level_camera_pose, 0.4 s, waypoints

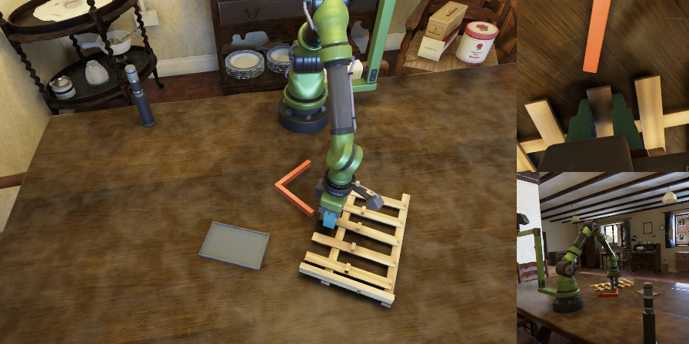R 151 731 496, 0 100 0, 43 0 90, 22. Camera 1508, -3 74 67, 100 4 0
R538683374500600500543500590022

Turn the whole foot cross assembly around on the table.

R538683374501600500543500590034
